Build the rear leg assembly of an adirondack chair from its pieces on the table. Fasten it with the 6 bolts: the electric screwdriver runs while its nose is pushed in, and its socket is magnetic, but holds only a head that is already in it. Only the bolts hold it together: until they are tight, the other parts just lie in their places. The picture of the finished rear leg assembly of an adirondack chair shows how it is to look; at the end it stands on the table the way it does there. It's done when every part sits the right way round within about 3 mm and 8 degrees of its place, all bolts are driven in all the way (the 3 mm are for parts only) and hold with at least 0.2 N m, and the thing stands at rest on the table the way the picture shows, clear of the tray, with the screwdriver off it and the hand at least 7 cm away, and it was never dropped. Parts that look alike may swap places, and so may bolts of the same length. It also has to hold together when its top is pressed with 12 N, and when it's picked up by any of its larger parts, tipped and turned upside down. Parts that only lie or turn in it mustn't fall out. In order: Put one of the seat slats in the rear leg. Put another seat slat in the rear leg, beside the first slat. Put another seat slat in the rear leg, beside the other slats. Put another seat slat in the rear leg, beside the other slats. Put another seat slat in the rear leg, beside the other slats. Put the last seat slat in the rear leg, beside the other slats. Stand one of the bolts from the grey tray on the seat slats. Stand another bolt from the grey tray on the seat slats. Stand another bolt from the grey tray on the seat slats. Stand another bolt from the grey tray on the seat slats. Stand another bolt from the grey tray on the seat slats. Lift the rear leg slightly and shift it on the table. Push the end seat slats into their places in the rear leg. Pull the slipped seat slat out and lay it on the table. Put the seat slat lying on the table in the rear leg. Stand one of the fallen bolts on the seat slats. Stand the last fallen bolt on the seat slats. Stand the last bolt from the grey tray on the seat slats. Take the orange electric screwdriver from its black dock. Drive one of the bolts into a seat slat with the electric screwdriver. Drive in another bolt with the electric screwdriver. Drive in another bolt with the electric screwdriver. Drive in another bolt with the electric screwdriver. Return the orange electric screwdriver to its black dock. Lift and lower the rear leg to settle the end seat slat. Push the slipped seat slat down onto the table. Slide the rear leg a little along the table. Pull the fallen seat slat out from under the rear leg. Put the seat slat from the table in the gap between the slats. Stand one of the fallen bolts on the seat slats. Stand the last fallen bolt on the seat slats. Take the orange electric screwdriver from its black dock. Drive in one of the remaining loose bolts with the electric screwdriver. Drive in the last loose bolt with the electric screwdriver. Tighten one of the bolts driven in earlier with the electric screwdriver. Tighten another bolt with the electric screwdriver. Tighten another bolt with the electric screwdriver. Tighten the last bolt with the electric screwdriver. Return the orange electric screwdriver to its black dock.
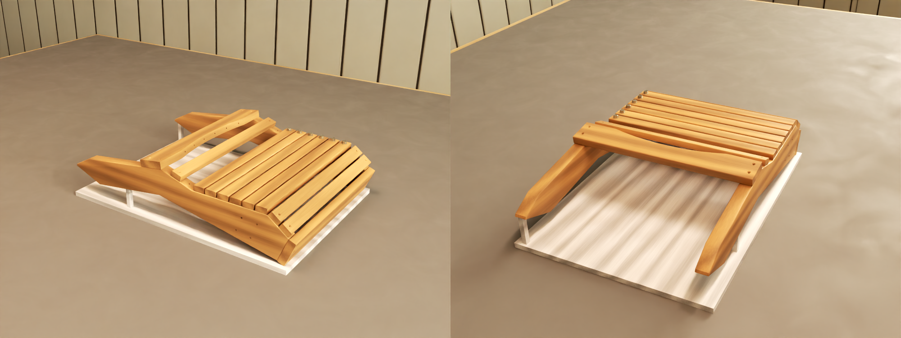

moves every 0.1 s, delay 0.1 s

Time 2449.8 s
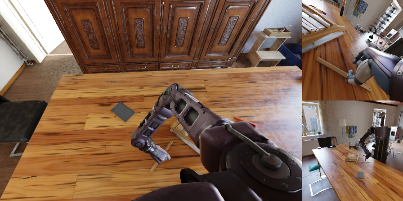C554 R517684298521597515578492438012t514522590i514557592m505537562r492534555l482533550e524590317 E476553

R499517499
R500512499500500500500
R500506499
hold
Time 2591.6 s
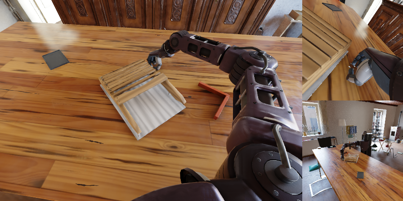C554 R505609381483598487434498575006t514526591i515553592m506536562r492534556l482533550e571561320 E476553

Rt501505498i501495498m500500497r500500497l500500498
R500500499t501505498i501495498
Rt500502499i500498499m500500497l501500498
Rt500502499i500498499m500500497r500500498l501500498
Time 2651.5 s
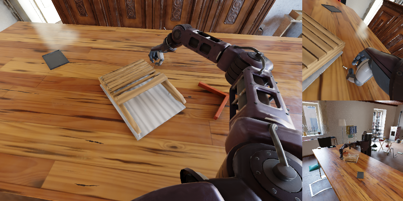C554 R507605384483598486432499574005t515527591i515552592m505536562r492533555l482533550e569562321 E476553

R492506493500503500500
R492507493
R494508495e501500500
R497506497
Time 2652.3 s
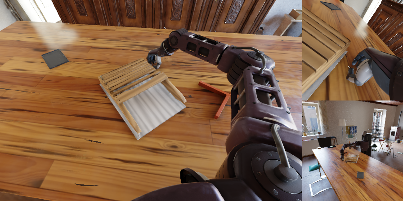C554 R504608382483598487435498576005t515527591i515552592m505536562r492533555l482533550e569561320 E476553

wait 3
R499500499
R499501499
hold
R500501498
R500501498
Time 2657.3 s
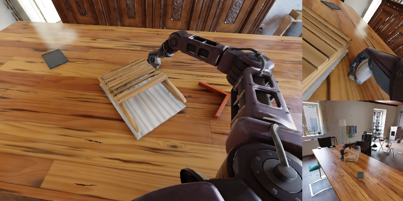C554 R504609381483598488435498576000t515534589i516545590m505537555r492535549l482535544e569562320 E476553

R499486499t500501500i500499500m500500501r500500501
R499476500l500499501
R499470500i500498499
R499467500m500500501
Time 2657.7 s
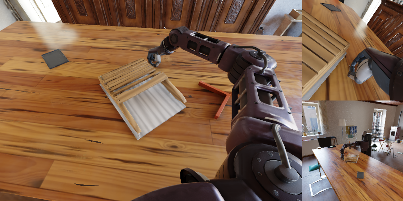C554 R504605381483598487435498576000t515534590i516545591m505537555r492535549l482535544e570560320 E476553

R499467499
R499469499m500500501r500500501
R499475498
R500484498m500500501
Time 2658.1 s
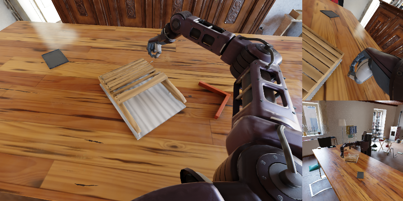C554 R504592382483598488435498576000t515534590i516545591m505537556r492535550l482534545e570556321 E476553

R500491499l501500501
hold
R499499499
hold
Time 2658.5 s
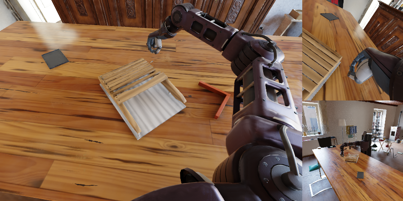C554 R504588382483598487435498576000t515534590i516545591m505537557r492535551l483534546e570554321 E476553

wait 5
R500494499
R500487499
R500474499
R500462498e497482501
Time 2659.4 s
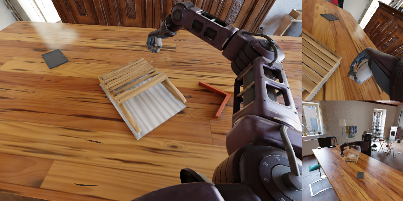C554 R504586381483598487435498576000t515534590i516545591m505537557r492535551l483534546e569553321 E476553

R500463498
R500474499
R499488499
R500495499
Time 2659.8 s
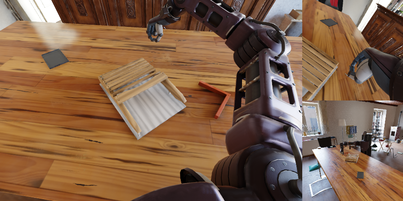C554 R504573381483598488435498576000t515534590i516545591m505537557r492535551l483534546e568547322 E476553

R500498499
hold
hold
R498499498
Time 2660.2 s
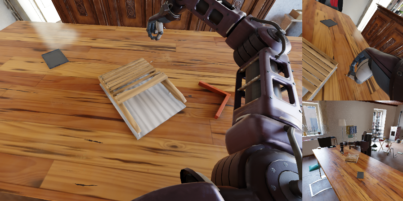C554 R504572381483598487435498576000t515534590i516545591m505537557r492535551l483534546e568547322 E476553

R491498495501499499500
R476496487502499497500e493492503
R457493476504499495500e486484505
R441492463507499492500e478476506
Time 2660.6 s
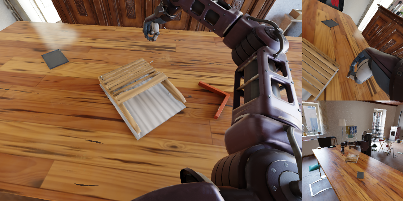C554 R499573379485598489434499575000t515534590i516545591m505537557r492535551l483534546e567547322 E476553

R434493452509500490500e470470505
R436495445510501489500e464461503
R446499442510503488500e460456499
R458503443510504488500e458453494
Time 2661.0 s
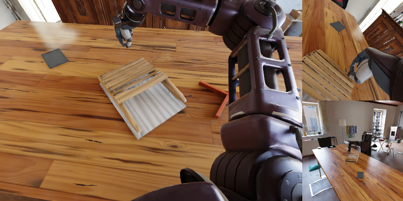C554 R475570361499600501434499575000t515534590i516545591m505537557r492535551l483534546e556535324 E476553

R472507450509505488500e461456490
R486507463507505491500e469464488
R494505476505503494500
R499503488e490488494
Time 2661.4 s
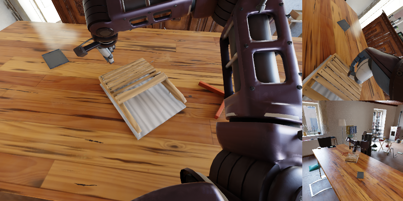C554 R466572344513598512439499579000t515534590i516545591m505537557r492535551l483534546e542518321 E476553

hold
Ri500499500
hold
Rt500502499
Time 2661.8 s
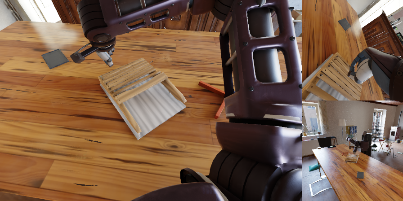C554 R466573342515598513439499579000t515534590i516545591m505537557r492535551l483534546e539515319 E476553

R499500499i500498499
R499503499
R499508499
R499519498500501499500
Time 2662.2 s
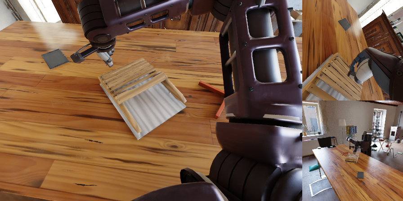C554 R466574342515598513439499579000t515534590i516545591m505537557r492535551l483534546e539515320 E476553

R499527498
R499528498
R500524499
R501520499
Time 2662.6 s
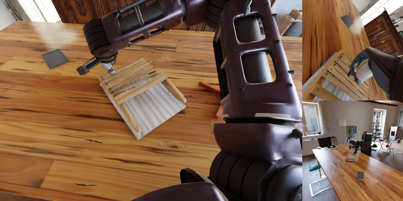C554 R466583342516598513440499580000t515534590i516545591m505537557r492535551l483534546e537519322 E476553

R501515499
R500510499
R499504499
hold
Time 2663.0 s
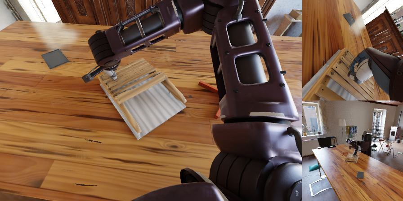C554 R466589342516598513440499580000t515534590i516545591m505537557r492535551l483534546e537523323 E476553

R499500499
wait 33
Rt501501500
hold
hold
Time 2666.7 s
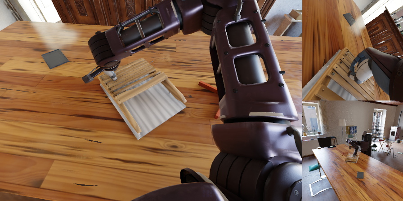C554 R466589342516598513440499580000t515534590i516545591m505537557r492535551l483534546e536523323 E476553

hold
hold
hold
Rt500502499
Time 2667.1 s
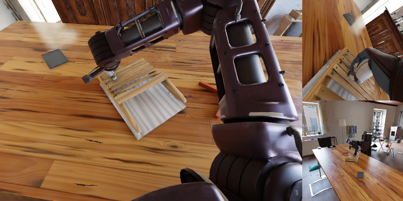C554 R466589342516598513440499580000t516534590i516545591m505537557r492535551l483534546e536523323 E476553

hold
hold
hold
hold
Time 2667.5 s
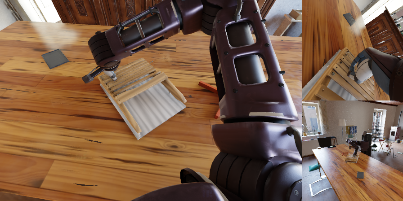C554 R466589342516598513440499580000t516534590i516545591m505537557r492535551l483534546e536523323 E476553

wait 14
R499501499
R499503499500501500500t499501499
R499504499
hold
hold
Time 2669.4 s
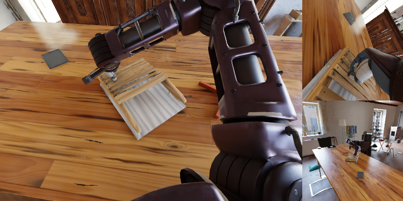C554 R466590342516598512441499580000t515534590i516545591m505537557r492535551l483534546e536524324 E476553

hold
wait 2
Rt500501500i500499500
Rt500499500i500501500
Rt500497500i500503500
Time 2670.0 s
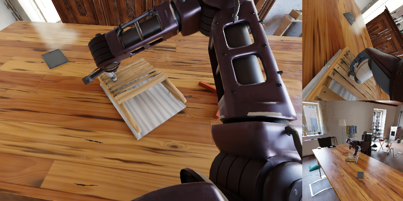C554 R466590342516598512441499580000t515534590i516545591m505537557r492535551l483534546e536524324 E476553

Rt500494500i499505500
Ri499506500m500500502r500500502l500500501
Rt500496500r500499503
Ri500503500r500498503l500500502
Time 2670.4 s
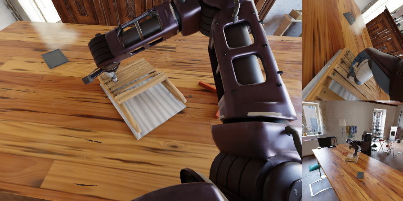C554 R466590342516598512441499580002t515529590i515549591m505537557r492535551l483534546e536524324 E476553

Rm500500502r500499503
R500498499t500499501
R500496500m500500503l500499502
R502493501498500503500
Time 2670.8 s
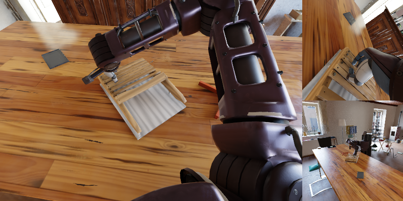C554 R466590342516598512441499580005t515527590i515552591m505537560r492534555l482534548e536524324 E476553

R504492503495500507500m500500502
R508491505492500511500e527502499
R510490506491500513500
R509491505492500511500
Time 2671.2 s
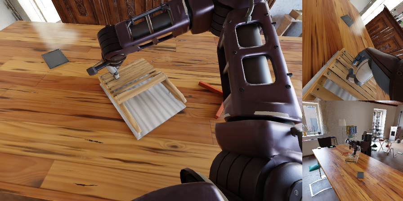C554 R468587344506600505441499581006t515527591i515552591m505537562r492534555l482533550e542524324 E476553

R506494503494500508500
R502498502497500504500
hold
hold
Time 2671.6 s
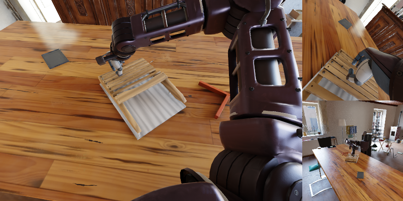C554 R470585345496600498441499581006t515527591i515552591m505537562r492534555l482533550e550526323 E476553

R500499499
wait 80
R499497498
R500493499
R501487501
R506486508500500501500
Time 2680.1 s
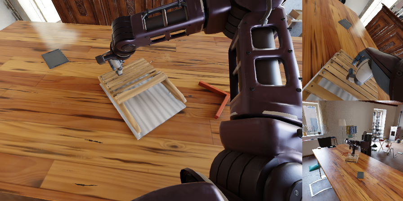C554 R470584345496600498441499581006t515527591i515552591m505537562r492534555l482533550e550526323 E476553

R513490517499500502500
R521496525498501502500
R525499532498501502500
R527501535498501503500
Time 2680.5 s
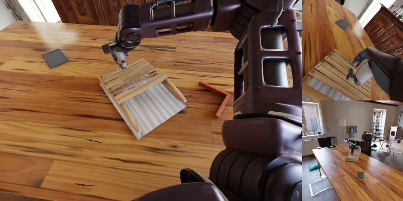C554 R474580351494600497441499581006t515527591i515552591m505537562r492534555l482533550e555526322 E476553

R527502535498500503500e519510497
R528503535499500503500
R527502535499501503500
R526503535498501503500
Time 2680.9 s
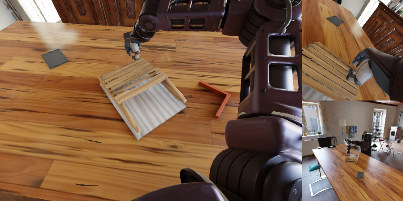C554 R485581365490599494441499581006t515527591i515552591m505537562r492534555l482533550e562531321 E476553

R526503536498501503500
R526502536499500503500
R526502535499500503500
R526503533499500503500
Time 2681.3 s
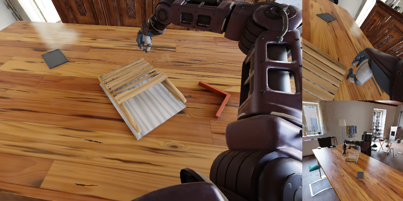C554 R495582379486599491442499582006t515527591i515552591m505537562r492534555l482533550e565536322 E476553

R526504532499501503500
R522507526499501502500e491510505
R515513519
R507519510500500500500
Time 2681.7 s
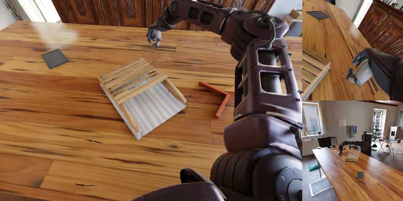C554 R505584392482598489443499582006t515527591i515552591m505537562r492534555l482533550e562541323 E476553

R503523503
R501525499
R500526498
R499525499
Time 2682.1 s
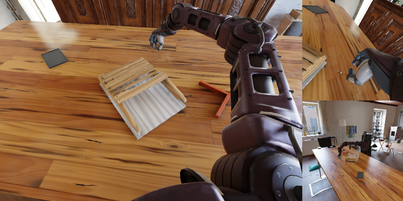C554 R507592394482598489443499582006t515527591i515552591m505537562r492534555l482533550e561545324 E476553

R498524499
R499519498
R499511498
hold
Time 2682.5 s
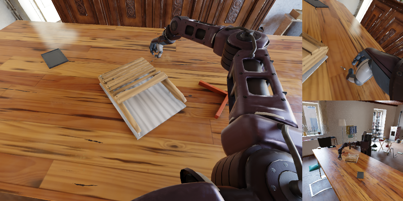C554 R507602394482598489443499582006t515527591i515552591m505537562r492534555l482533550e560550325 E476553

hold
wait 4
R500500499
hold
hold
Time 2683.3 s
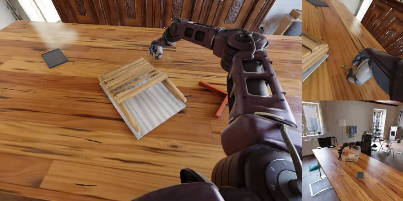C554 R507603394482598489443499582006t515527591i515552591m505537562r492534555l482533550e561551325 E476553

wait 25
R499499499
R497500498
R495501497
R492505494e499498500
R491507493
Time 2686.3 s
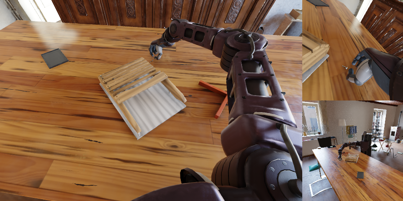C554 R506604394482598489443499582006t515527591i515552591m505537562r492534555l482533550e560551325 E476553

R492508494
R495508496
R497506498
R499503499
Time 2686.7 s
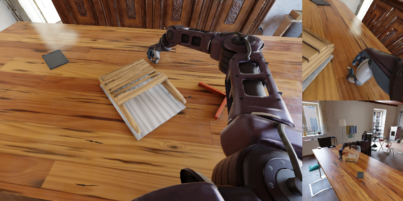C554 R503608392482598489443499582006t515527591i515552591m505537562r492534555l482533550e560553325 E476553

hold
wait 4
R499499499
R499500499
R499501499
